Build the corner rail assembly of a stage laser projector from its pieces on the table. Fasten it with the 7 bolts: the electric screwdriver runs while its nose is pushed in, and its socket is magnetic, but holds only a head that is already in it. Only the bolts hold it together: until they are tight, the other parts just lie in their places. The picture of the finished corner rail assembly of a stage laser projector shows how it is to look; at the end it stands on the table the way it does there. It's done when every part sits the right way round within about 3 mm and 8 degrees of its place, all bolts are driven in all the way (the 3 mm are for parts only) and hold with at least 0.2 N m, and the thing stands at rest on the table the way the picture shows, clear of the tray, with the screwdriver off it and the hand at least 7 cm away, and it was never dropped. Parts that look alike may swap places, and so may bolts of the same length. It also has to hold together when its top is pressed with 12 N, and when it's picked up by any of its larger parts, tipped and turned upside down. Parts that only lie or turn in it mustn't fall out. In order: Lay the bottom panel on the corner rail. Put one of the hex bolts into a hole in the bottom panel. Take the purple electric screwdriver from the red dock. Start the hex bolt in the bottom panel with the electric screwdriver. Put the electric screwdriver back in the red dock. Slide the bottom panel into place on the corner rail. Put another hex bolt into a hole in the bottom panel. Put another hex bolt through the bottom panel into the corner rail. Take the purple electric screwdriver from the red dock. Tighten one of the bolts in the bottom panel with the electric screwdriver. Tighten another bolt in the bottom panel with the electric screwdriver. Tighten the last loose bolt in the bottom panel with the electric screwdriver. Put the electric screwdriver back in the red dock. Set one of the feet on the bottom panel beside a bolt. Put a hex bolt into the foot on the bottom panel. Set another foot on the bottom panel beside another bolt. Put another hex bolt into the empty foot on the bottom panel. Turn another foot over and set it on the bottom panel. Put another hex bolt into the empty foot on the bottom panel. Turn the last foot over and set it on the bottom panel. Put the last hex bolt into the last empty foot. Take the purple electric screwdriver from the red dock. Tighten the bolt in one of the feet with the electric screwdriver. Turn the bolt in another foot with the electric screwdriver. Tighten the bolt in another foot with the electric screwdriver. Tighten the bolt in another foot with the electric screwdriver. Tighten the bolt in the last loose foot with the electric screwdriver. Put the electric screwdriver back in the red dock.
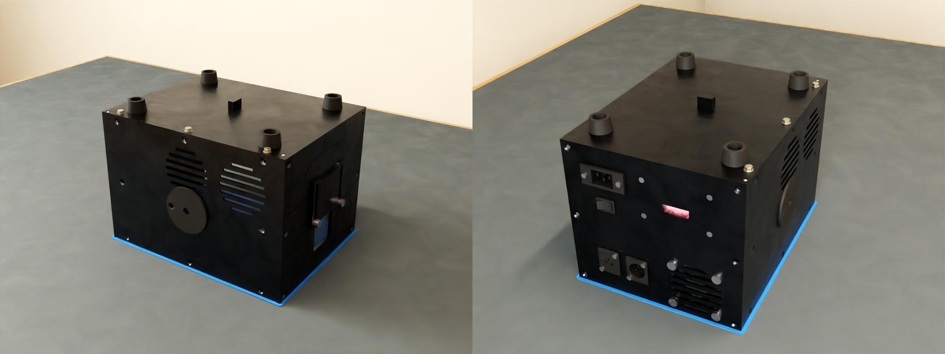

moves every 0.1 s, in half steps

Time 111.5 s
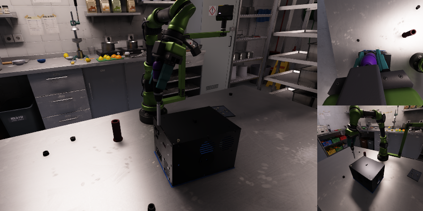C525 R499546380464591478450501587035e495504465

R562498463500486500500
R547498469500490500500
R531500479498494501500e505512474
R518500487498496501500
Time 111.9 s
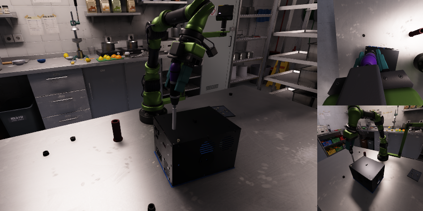C525 R510546374465591475444501583035e498507457

R506500491
hold
hold
hold
R500498500
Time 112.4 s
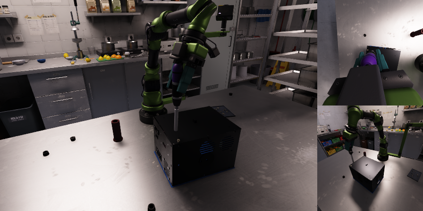C525 R511546373466590474443501582035e498508456

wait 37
R501498497
R501500495
R503502486
R504506476
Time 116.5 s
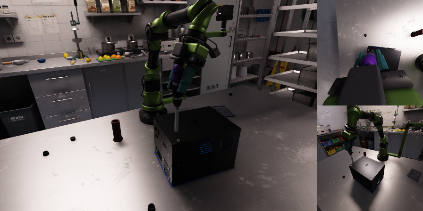C525 R512546371466590474443501582035e499509455

R506508471
R506508471
R504508479
R503508489
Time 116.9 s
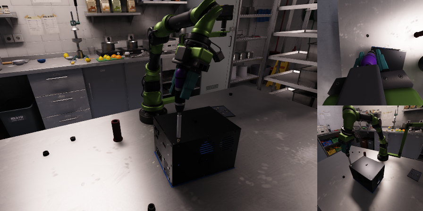C525 R513548366465590475443501582035e501512449

R502508496
R502508499
hold
R498500501
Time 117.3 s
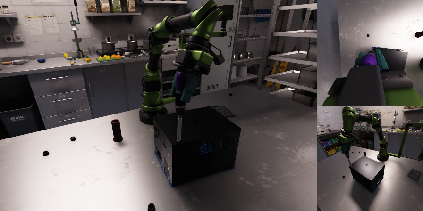C525 R513550365465590474443501582035e501512449

hold
R500500500
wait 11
R500502500
hold
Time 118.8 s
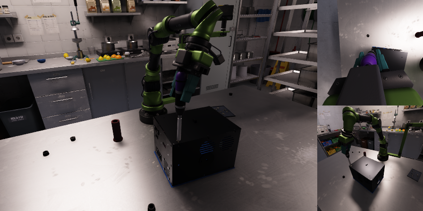C525 R513550365465590474443501582035e500512449

hold
R500504500
hold
R500506500
hold
R500506500
R500506500
R500508500
hold
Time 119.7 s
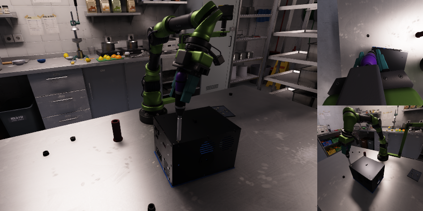C525 R513550365465590474443502582035e500512449

R500508500
hold
R501508502
R503510501
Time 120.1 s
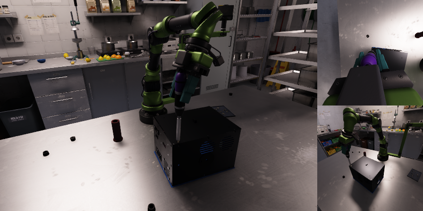C525 R513550366465590474443501582035e500512449

hold
hold
R502506499
hold
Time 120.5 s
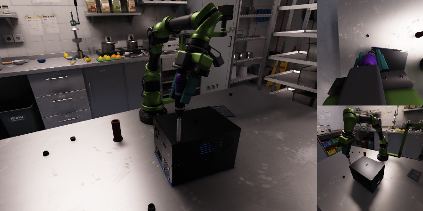C525 R513551366465590474443501582035e500512449

hold
R502506499
hold
hold
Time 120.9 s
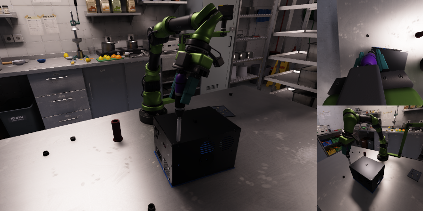C525 R513551366465590474443501582035e500512449

hold
hold
hold
hold
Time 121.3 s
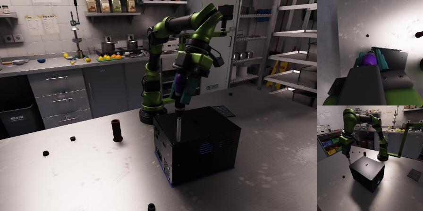C525 R513551366465590474443501582035e500512449

hold
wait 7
R502502499
R502500499
R500500500
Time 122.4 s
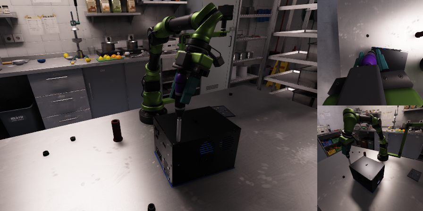C525 R513551366465590474443501582035e500512449

hold
hold
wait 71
R502500499
hold
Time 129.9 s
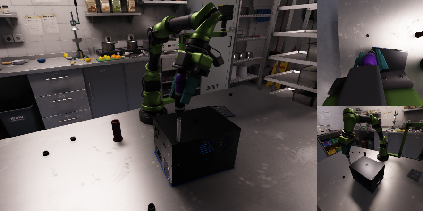C525 R513551366465590475443501582035e500512449

R502496499
R500490500
R498480504
R494470509499502498500
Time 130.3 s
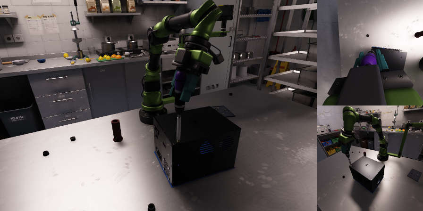C525 R512549366466590474443501582035e500512449

R482472520499506498500
R469476533500512500500
R454482547500518500500
R443488560500524500500
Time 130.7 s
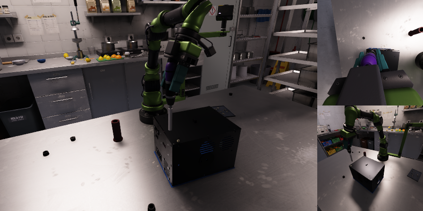C525 R505544374464590478451502587035e498508455

R434494568502526499500
R431500575502528499500
R427508577502530499500
R428512579500530500500
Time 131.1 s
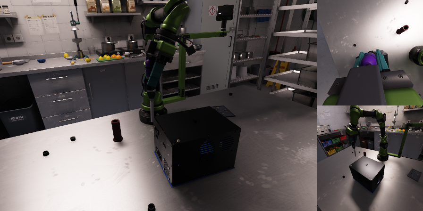C525 R489545389461591486470502596035e493503470

R428514579500530500500
R428516579500530500500
R427518580502530499500
R427520580502528499500
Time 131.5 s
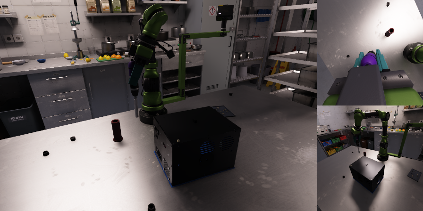C525 R476549404459591493489502599035e490500484

R428522579502528499500
R430526578500530500500
R432528577500530500500
R432530574500528500500
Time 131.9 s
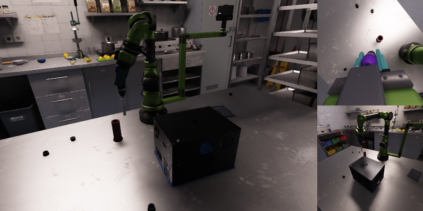C525 R458555422459591503513502599035e490500496

R437532569500526500500
R442534563500526500500
R454532551500522500500
R466530540502516499500
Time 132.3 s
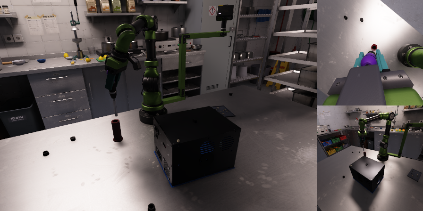C525 R447563434461591510530502595035e491501502

R478522525500510500500
R486514516500506500500
R494508506500504500500
R498502501
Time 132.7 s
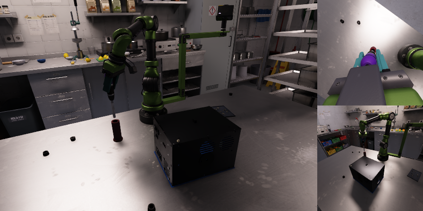C525 R444566437461592512534502594035e491501503

R500500500
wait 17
R500502500
R500510500
R501518502
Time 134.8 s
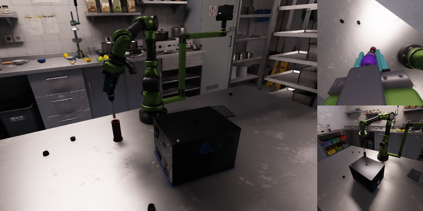C525 R444566437461592512534502594035e491501503

R502528499
R502538499
R500548500
R500556500
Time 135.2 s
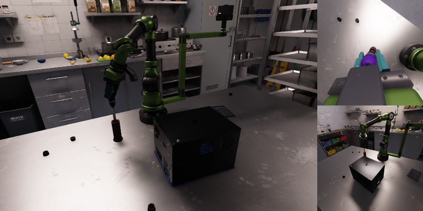C525 R444575437461591512534502594035e490501501

R500560500
R502560499
R502552499
R502542499
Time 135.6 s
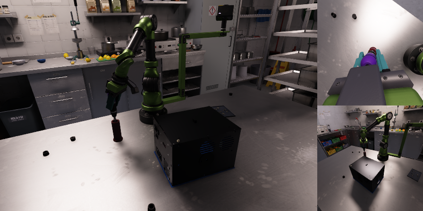C525 R444588437461591512534502594035e489500495

R500532500
R500526500
R500520500
R500514500
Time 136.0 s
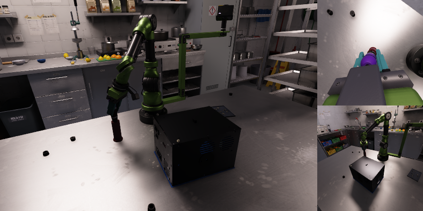C525 R444594437461591512534502594035e489500492

R500510500
R500506500
hold
R499502498
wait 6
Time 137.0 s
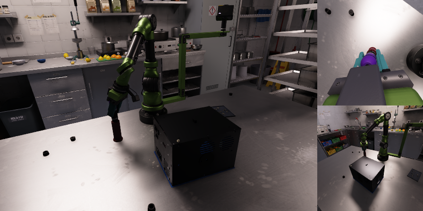C525 R444596437462592512534502594035e488500491

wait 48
R499504498498500501523
hold
hold
hold
R498500501500500500500
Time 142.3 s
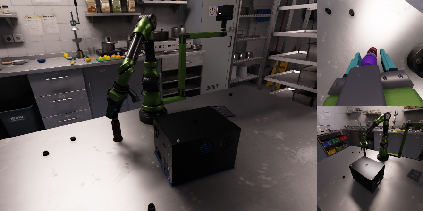C525 R444596437461591512534502594058e488500490

hold
hold
R502498499
R502496499
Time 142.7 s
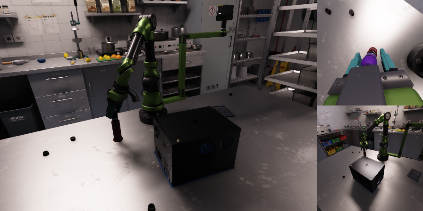C525 R444596437461591512534502594058e488500490

R506490499
R508480498
R514468496
R519458493
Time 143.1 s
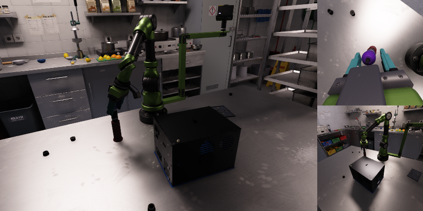C525 R446591436461591512534502594058e489500493

R523450491
R525446487499502498500
R528446481498506497500
R531450474497512495500
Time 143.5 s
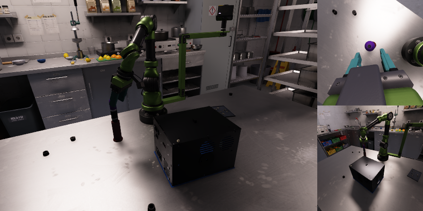C525 R452579433463592512537503593058e490500498

R539460460496522493500
R545472447492532491472
R554486435490538487500
R562494429490542487500
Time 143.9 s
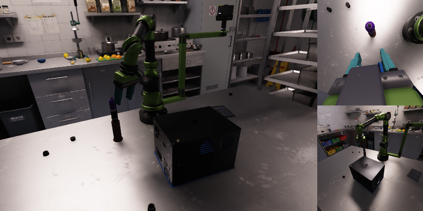C525 R461574423472595514555504583058e489500489

R570500430489542490500
R575504431489540490500
R581506432489536490500
R585506436490532492500
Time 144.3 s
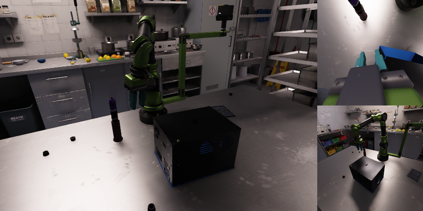C525 R480575407485598514579504561030e489501476

R589506442490530495500
R593506448490528495500
R596506454489524493500
R599504459489522493500
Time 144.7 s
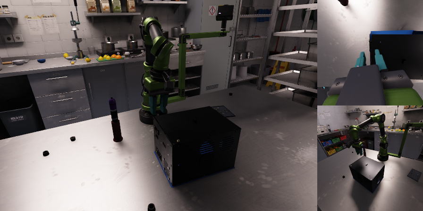C525 R500576397491599509590504544030e492503467

R600504468490520495500
R599506475491516494500e513508476
R594508481490514492500
R585508486491512494500
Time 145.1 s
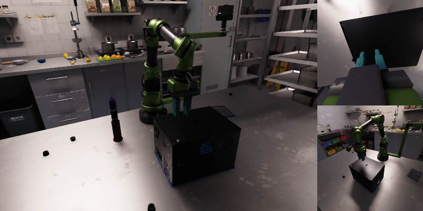C525 R520577392497600503595502532030e495505462

R573508493492508495500
R556510496494506494500
R537510499
R522508498
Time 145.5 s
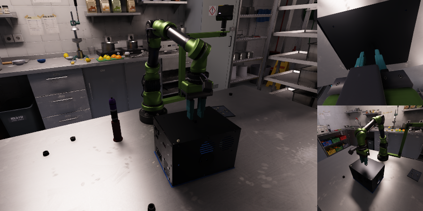C525 R531579391500600500596500529030e498506460

R511504498497500499500
hold
R500500500
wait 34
R501500502
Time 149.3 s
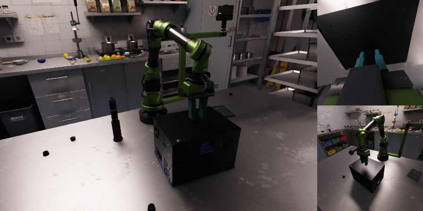C525 R532579391500600499596500529030e499506460

R499502503
R500508507
R499512510
R498516513502500499500
